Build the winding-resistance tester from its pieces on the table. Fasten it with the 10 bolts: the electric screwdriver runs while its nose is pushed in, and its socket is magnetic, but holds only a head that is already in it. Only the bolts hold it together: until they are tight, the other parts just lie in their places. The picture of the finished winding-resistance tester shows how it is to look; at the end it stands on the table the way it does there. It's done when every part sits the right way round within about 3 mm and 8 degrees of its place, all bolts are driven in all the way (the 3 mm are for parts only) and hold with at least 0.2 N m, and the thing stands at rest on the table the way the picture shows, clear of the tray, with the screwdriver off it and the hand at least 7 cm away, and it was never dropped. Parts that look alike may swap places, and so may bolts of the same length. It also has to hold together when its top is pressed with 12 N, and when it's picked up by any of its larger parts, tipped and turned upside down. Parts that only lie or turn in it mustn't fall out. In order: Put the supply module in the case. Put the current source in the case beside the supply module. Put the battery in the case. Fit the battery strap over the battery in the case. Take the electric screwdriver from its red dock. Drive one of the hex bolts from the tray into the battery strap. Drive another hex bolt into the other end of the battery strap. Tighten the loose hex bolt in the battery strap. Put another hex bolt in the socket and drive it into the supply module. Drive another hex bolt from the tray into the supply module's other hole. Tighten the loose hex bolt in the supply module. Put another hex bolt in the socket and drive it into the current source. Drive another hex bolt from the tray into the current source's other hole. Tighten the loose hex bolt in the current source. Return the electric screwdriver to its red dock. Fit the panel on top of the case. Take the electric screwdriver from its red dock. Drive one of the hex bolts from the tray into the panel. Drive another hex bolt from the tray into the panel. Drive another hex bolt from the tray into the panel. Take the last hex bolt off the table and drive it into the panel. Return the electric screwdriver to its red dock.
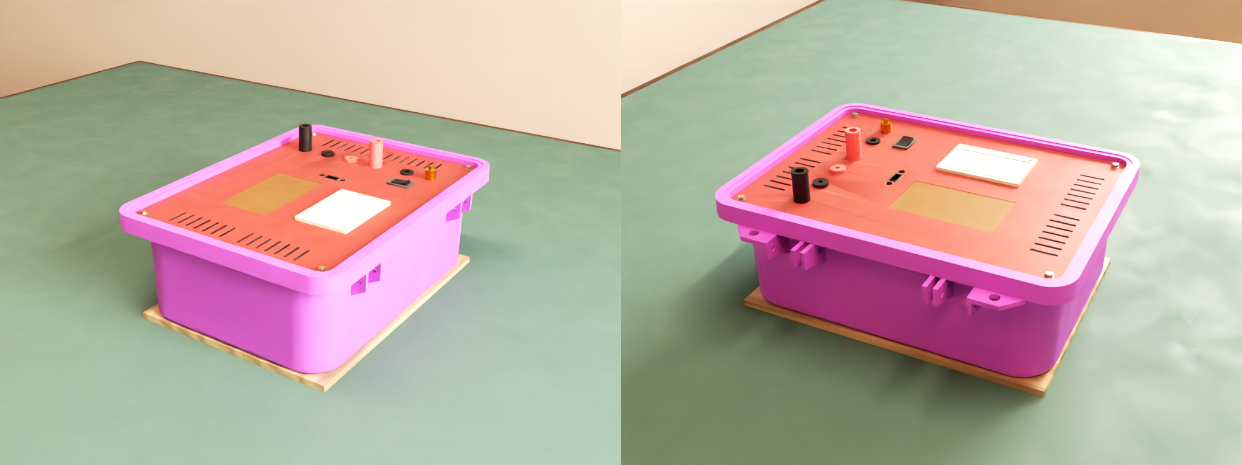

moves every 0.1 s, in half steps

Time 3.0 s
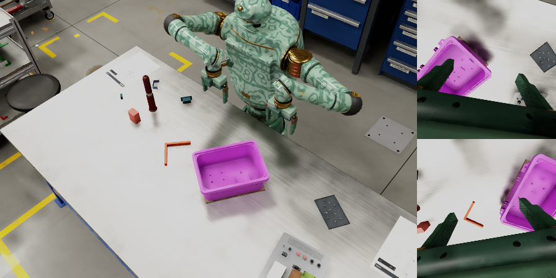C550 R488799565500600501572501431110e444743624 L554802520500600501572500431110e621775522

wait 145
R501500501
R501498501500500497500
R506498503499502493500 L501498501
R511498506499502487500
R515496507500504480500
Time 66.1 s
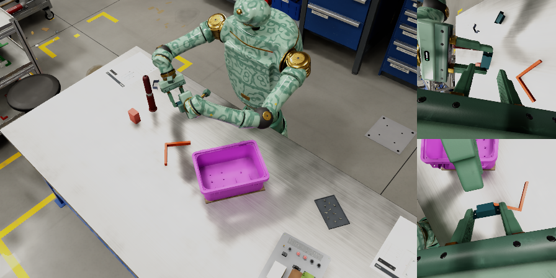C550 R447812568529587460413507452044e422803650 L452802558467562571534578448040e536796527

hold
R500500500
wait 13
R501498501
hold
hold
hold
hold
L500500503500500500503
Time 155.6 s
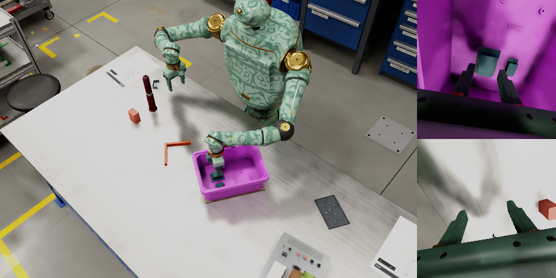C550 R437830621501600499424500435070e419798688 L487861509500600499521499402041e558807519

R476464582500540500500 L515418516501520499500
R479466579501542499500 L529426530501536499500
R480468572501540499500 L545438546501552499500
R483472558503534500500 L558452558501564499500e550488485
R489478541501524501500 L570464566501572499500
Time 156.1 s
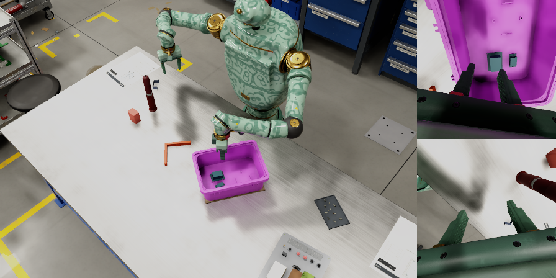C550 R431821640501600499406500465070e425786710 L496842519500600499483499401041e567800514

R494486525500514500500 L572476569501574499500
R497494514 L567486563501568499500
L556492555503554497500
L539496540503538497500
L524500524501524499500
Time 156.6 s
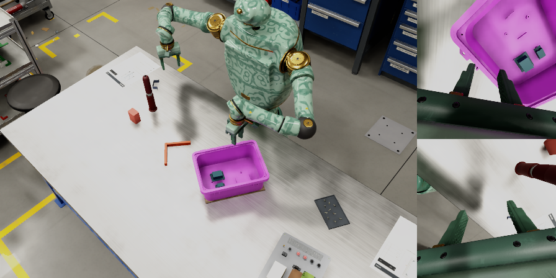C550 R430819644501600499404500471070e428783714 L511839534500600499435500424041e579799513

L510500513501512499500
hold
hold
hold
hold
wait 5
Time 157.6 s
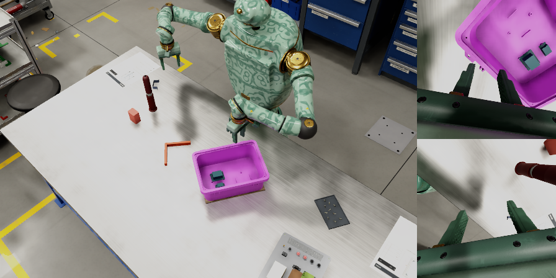C550 R430819644501600499404500471070e428783714 L512839535501600500431500428041e579799513

B500498501
B499492503
B498484506
B497475510
B497467513
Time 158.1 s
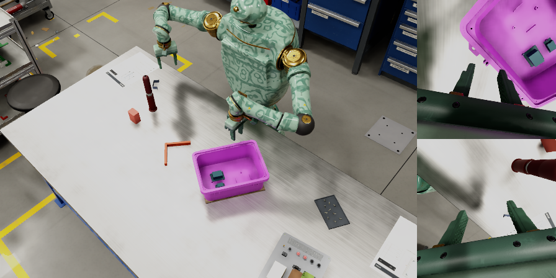C550 R425819647501600499405500469070e422783717 L510839541501600500432500426041e578799519

B497460516
B496455518
R499500501500502500500 B495452519
R501498501 B495449520
B495448520
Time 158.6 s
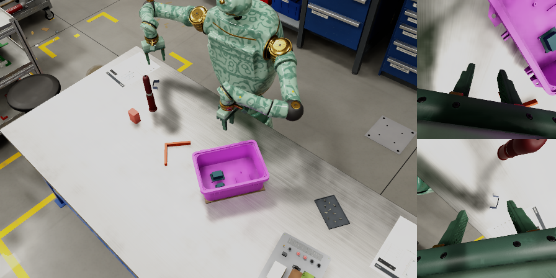C550 R408819657501600499407500463070e401783726 L500839557501600500438500422041e570799539

L500500500 B495449520
B496451519
B496455518
R500500500 B496461515
B497468512
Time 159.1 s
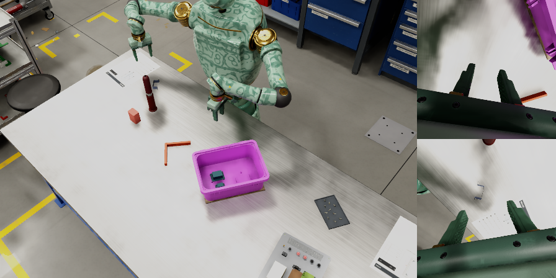C550 R391819666501600499410501457070e379783734 L489839572501600500443500418041e560799559

B498476510
B498484506
hold
hold
hold
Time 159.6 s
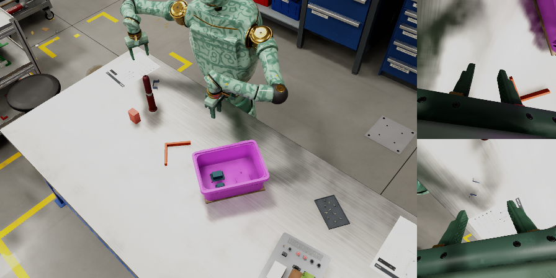C550 R387819668501600499410500456070e372783736 L487839575501600500444500417041e557799565

hold
hold
hold
hold
hold
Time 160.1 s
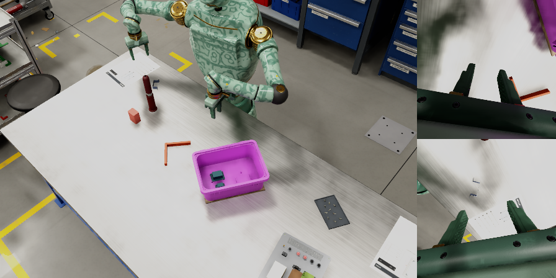C550 R387819668501600499410500456070e373783736 L487839575501600500444500417041e557799565

hold
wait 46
R500500500500502500500
R499502496500510500500
R499504490500522500500
R497506480501538499500
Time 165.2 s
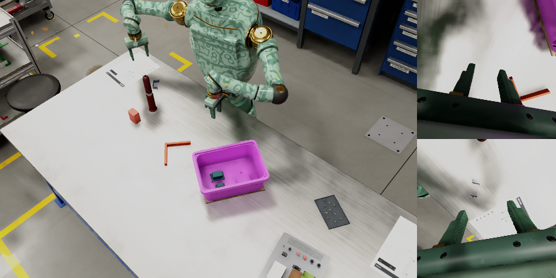C550 R387820667501600500407501463070e372784735 L487839575501600500444500417041e557799565

R495510469501552499505
R492514460503566500500
R491514456503574500500
R489512455503578500500
R487512455503580500500
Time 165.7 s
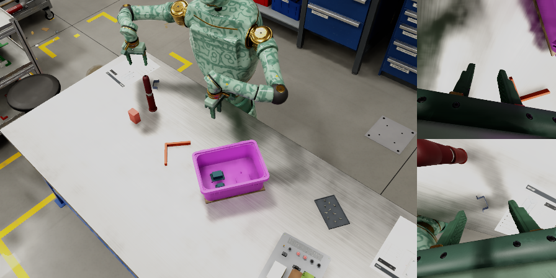C550 R384823656502600501403502525075e369787723 L487839575501600500444500417041e557799565

R488510456503578500500
R489510457504578501500
R491508456504578501500
R489508455504578501505
R491508456504578501500
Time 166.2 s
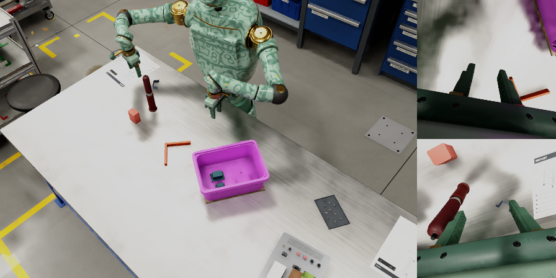C550 R381826644504600504445499584080e367787711 L487839575501600500444500417041e557799565

R491508456506578503500
R492510457506578503500
R492510457506578503500
R491510456506578503500
R491512453506578506504
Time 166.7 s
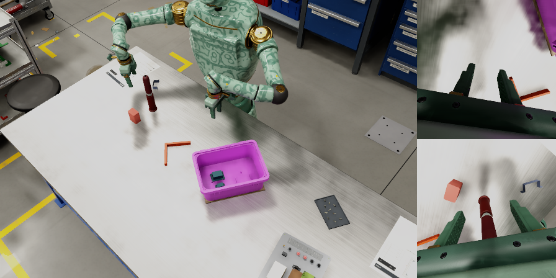C550 R379829632505600507517493598080e367785699 L487839575501600500444500417041e557799565

R492512455506578506500
R491512456507578504500
R489512457507578504500
R491514456507578504500
R492514457507578504500
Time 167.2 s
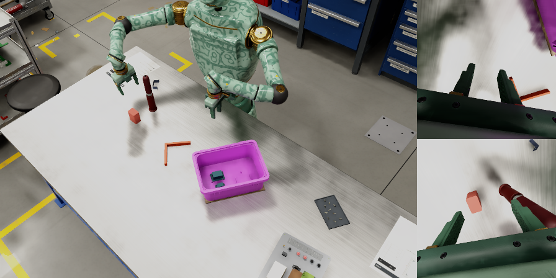C550 R376833620507599510579489560084e370782687 L487839575501600500444500417041e557799565

R492516457508576506500
R492520460507576507500
R492524463507578507500
R493528467510578507500
R496532470510576507500
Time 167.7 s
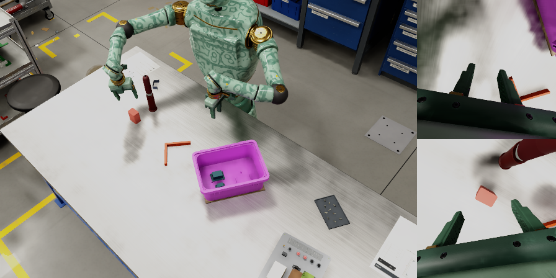C550 R374838610509599512600491498084e374781674 L487839575501600500444500417041e557799565

R500540477510574507500
R500544486508570506500
R502544493507558507500
R504540499506542506500
R506530500503524503500
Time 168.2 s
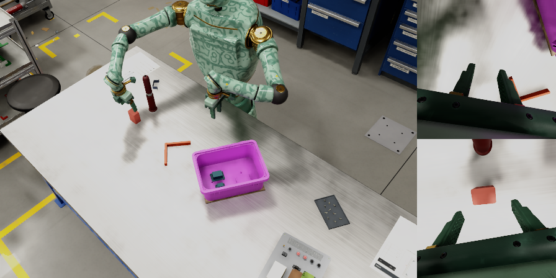C550 R374851605511598515578500437084e377784668 L487839575501600500444500417041e557799565

R503518500501512501500
R501508501
hold
hold
hold
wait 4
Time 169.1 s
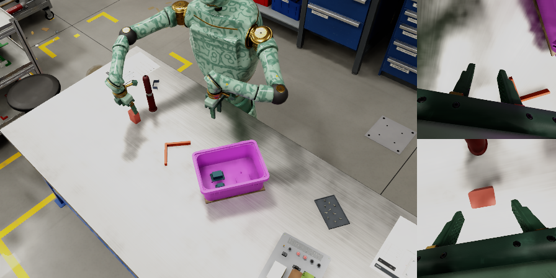C550 R375854605512598515574501433084e377785668 L487839575501600500444500417041e557799565

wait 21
R500500503500502500496
R499506504
R500516506499502499493
R500526508
R500534511500502500495
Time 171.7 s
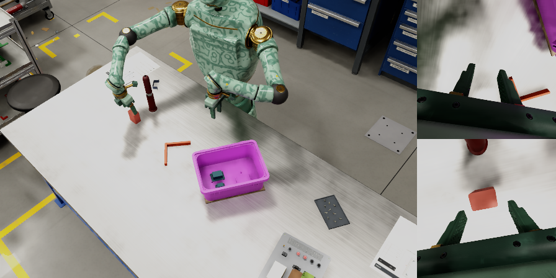C550 R374857606512598514573500432074e377787669 L487839575501600500444500417041e557799565

R503542511
R505544511
R506540509
R504534507499502501500
R504526504
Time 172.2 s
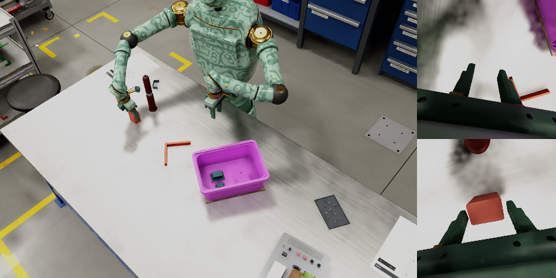C550 R375868608512598514572501431069e377793670 L487839575501600500444501417041e557799565

R503518503
R503510503
hold
R501500501
R500500500500500500474
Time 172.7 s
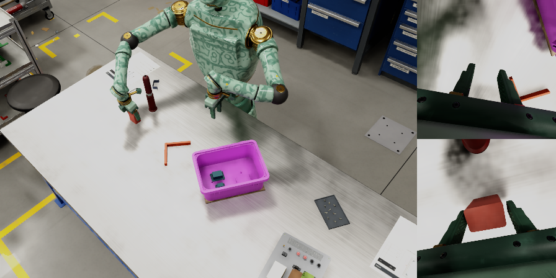C550 R376871609512598514572501431069e377794670 L487839575501600500444500417041e557799565

hold
hold
R501498501
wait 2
R500496500
R500488500
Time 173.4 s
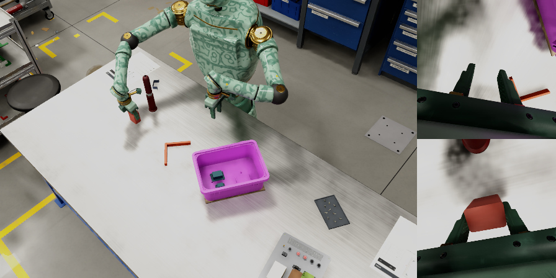C550 R376871609512598514572501431054e377794670 L487839575501600500444501417041e557799565

R503480500
R503468500
R503460503
R501458504
R501458501
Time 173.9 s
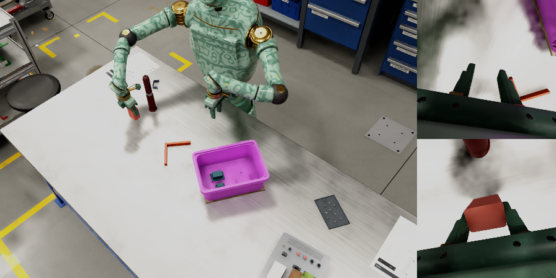C550 R376863609512598513572501431054e376790672 L487839575501600500444501417041e557799565

R500464500
R499474501
R500486503
hold
hold
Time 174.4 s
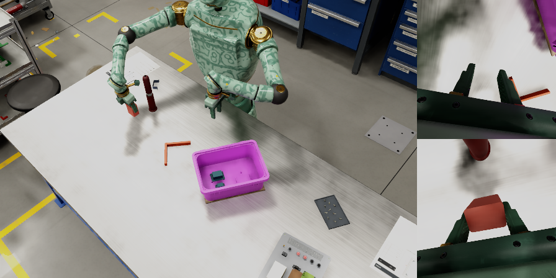C550 R376857609512598514572501431054e375787673 L487839575501600500444501417041e557799565

R500498500
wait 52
L500498500500500500505
R503494494497494497500 L494494500503506503500
R506486483496488493500 L486486500504514507506
R513474468492478489500 L473476498507528510500
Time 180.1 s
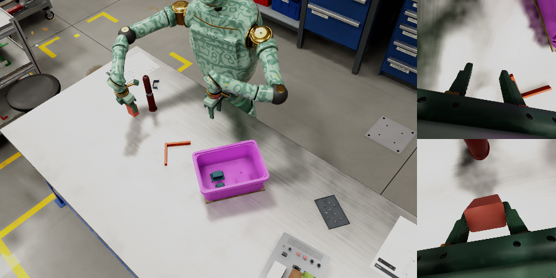C550 R376856607514598513575498434054e376787672 L485837575498600502440500420048e557799565

R521464452488468484500 L462466498510540516511
R529452441483458480500 L451456495512550524500
R536442434479450478500 L444446493514560529511
R546440433475446477500 L441442491511564534500e457522505
R552442436472446477500 L439440492508562537510
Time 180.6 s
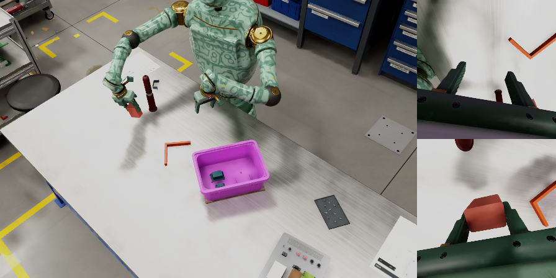C550 R385843592529596505592474471054e383786660 L472825573481597518410490458070e548802565

R563446442471448478500 L436442492505562540500
R574448447469448480500 L435442490502560542505
R583452459465448481500 L435448493501556544500e433524514
R588454470464450482500 L436456498498552544500
R594460479462452481500 L442474506498544538500
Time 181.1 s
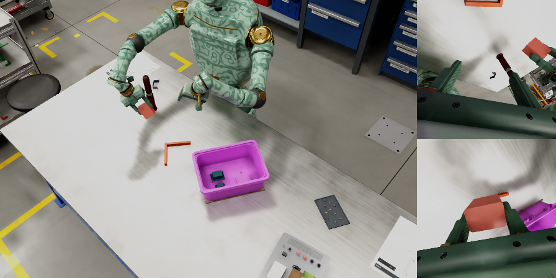C550 R405830579546589496586457528054e389786653 L454810571461584537411455508085e532807568

R598466486461452482500e497518506 L453488509497532531500
R601472495456454484500 L469500511497520520500
R602474505456456484500 L481506510498510510500
R595478509459460487500 L490506507
R582482507463466488500
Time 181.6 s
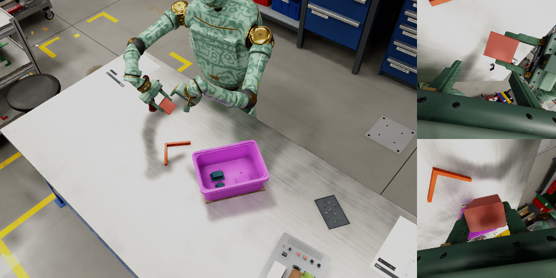C550 R431823577562577486558467575054e388794655 L446810573455578544423441524085e523812572

R561486508472476491500 L501500501499498501500
R538490508482484495500
R520494506492492497500 L500498503500500500500
hold
hold
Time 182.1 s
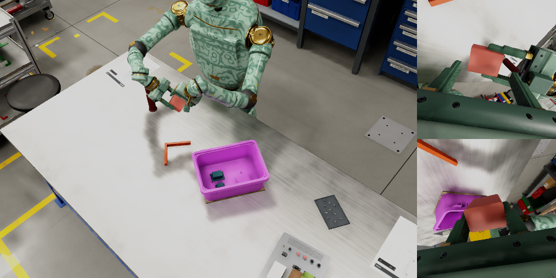C550 R441821579567572484545477586054e389799656 L446810573454578543423441524085e523812572

hold
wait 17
L501500501
L499504504
L496512507500500500497
L491518511499500501507
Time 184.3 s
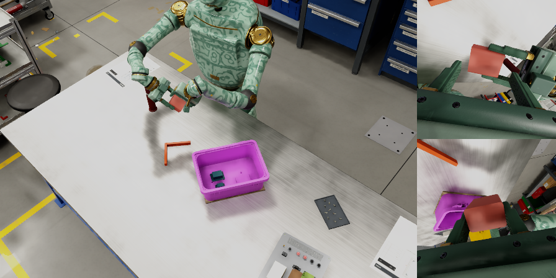C550 R441821579567572484545477586054e389799656 L445812573454578543423441524082e523813573

L488524514
L486528517
L486528517501498501500e485528522
L487524515
L490520513500500500503
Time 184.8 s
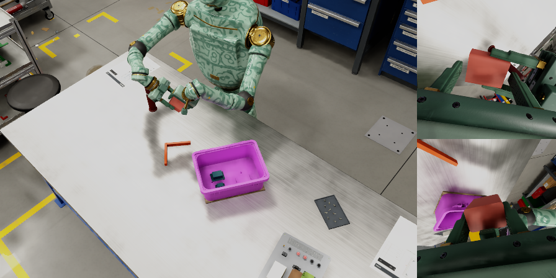C550 R441821579567572484545477586054e389799656 L442819577453577543423440523082e520820578

L491516511
L494512508500500500495
L497506506
L499502504
hold
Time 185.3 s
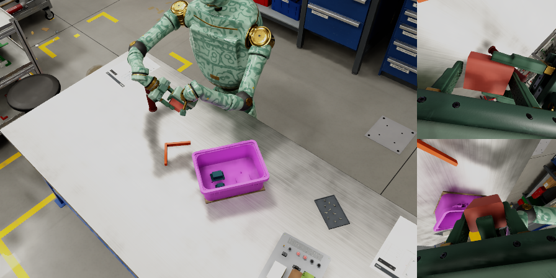C550 R441821579567572484545477586054e389799656 L440822579453577543423440523080e519822579

hold
L500498500500500500475
hold
hold
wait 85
R501498501500500500515
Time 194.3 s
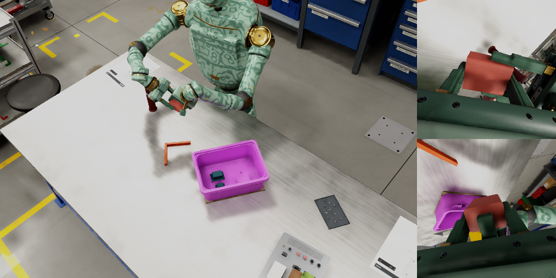C550 R441821578567572484545477586054e389799656 L440822579453577543423440524066e519822579

R501498501500500500508
hold
L501498501
hold
R494494503
R487486504 L503496500
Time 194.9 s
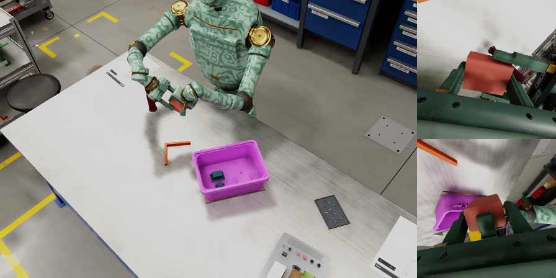C550 R440820579567572484545477586062e389798656 L440822579453577543423440523066e519822579

R474474505499498501500 L510488493499498499500
R463462505497496503500 L521480485497496494500
R449452505494492508500 L537474469497492489500
R433448503491486517500 L553474454496488482500
R421454504488478525500 L566484442492484474500e547450460
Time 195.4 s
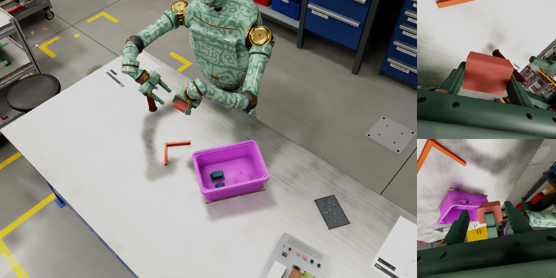C550 R430811579564575484542482589062e386790656 L446818574456581540418446521066e526815573

R409466507485470534500 L573494435491480470500
R402480520485462539500 L576502432489476469500e563438464
R402494534487460541500 L578508428486474469500
R409508549488458539500 L578512428485474470500
R413520562491456539500 L579514426485474470500e551452484
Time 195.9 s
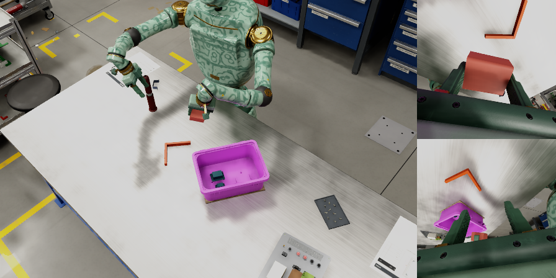C550 R403806586539592491510506599062e384780659 L468819553476595521403475504066e541801565

R420532572494454539500 L580516425483472471500
R434540578497454540500 L580518428482472473500
R442546584499456537500 L579522429482476476500
R448550587501458533500 L576526429483480480500
R455552588502466525500 L573530432489486486500
